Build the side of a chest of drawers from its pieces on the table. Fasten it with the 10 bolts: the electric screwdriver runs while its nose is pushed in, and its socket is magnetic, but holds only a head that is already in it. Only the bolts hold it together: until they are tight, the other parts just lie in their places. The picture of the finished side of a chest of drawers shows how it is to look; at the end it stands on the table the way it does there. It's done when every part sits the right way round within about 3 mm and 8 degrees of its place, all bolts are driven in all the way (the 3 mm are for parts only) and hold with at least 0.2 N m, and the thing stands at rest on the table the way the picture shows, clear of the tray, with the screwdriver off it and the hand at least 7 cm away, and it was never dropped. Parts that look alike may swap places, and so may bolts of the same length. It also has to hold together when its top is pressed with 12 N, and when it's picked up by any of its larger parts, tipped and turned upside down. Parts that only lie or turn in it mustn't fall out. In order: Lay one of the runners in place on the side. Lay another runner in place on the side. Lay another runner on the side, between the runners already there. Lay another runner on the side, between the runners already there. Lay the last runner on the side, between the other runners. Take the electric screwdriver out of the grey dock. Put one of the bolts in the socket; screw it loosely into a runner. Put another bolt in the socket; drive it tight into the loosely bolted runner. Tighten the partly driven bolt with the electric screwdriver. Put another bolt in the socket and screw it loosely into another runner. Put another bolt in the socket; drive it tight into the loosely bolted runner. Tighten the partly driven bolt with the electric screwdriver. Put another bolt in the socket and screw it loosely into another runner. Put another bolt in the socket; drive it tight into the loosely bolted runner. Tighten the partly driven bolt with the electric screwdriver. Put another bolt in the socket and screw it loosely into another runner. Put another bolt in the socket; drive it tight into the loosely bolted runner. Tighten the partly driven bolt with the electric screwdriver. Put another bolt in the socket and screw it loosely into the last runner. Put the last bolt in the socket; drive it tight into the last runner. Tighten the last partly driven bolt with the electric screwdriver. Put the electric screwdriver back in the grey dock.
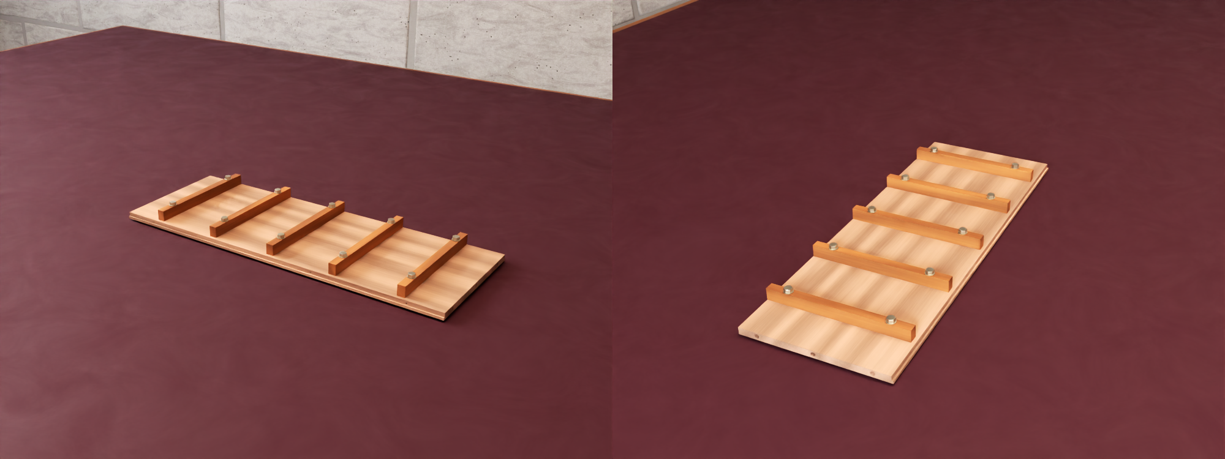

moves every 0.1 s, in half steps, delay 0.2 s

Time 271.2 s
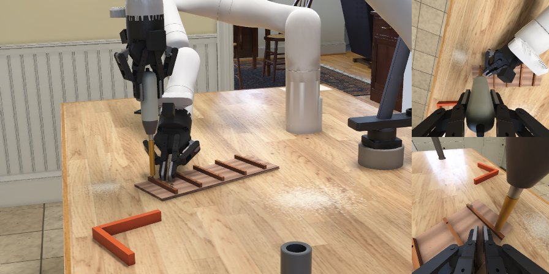C515 R474606565489556418401499513008e462512689 L465561564500600499584500555036e532460526

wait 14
L502502499
L502508499
L503512497
L503514497
L503512497
L504512499
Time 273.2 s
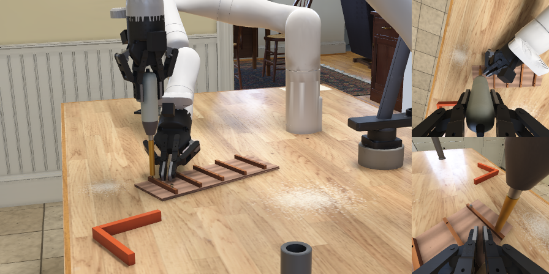C515 R474606565489556418401499513008e462512689 L465561564499600500584501555036e532460525

L504514499
L506514498
hold
L504514499
L502514499
